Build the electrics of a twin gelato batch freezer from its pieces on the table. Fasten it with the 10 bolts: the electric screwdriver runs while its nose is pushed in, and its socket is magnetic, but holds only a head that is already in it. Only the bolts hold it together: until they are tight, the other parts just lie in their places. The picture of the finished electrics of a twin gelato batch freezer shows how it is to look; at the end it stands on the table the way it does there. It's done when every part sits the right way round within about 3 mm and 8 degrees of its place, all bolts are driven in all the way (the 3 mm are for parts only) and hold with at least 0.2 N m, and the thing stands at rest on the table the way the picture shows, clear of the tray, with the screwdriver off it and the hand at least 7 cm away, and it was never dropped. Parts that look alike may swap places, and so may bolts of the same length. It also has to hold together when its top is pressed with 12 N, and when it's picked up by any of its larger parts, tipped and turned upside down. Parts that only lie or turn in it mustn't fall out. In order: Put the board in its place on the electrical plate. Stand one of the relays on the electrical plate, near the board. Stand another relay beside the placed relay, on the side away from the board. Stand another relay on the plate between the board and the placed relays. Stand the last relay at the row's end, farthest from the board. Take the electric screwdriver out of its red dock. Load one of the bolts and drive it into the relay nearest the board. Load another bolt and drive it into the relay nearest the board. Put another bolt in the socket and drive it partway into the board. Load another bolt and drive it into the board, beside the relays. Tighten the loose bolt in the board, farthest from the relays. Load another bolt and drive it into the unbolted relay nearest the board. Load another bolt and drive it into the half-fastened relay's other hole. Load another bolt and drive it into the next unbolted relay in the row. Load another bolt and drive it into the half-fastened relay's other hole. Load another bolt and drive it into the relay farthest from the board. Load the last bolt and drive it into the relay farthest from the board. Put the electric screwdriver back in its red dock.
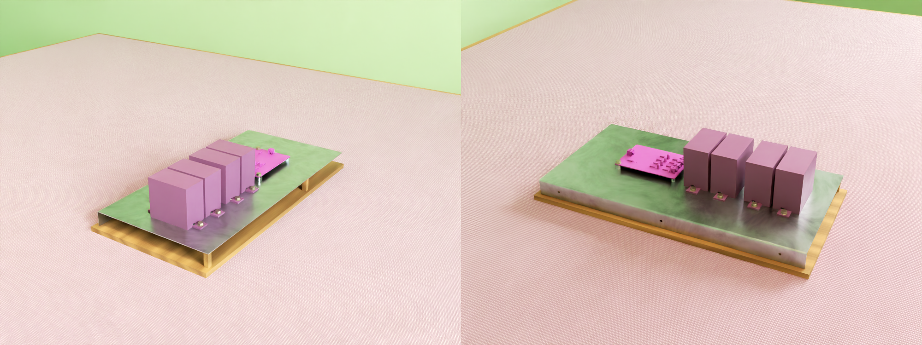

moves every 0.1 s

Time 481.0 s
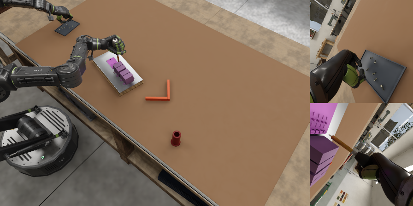C557 R452735480586511450549511587000t537565602i520535572m506534571r491530567l478529564e400701411 L340772587493598520413504450001t518465606i518442608m506456574r490460566l479461559e246712560

hold
hold
Rr500510484
Rm500508485
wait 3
Rt497507495
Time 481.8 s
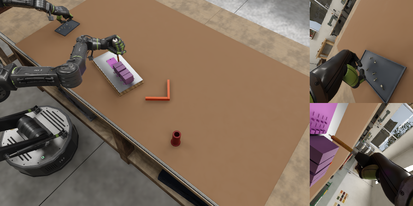C557 R452735480586511450549511587000t537565602i520535572m505534571r491530567l478529564e400701411 L340772587493598520413504450001t518465606i518442608m506456574r490460566l479461559e246712560

Rr499510484l501511485
hold
Rt497507496
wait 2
R499499500
R499501499
R499502499
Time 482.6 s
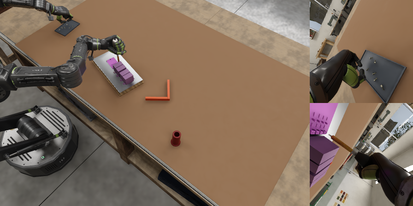C557 R452735480586511450549511587000t536566601i520535572m505534571r491530567l478529564e400701411 L340772587493598520413504450001t518465606i518442608m506456574r490460566l479461559e246712560

R499502499
R499501499
R499501500l502512485e500498503
R499501500
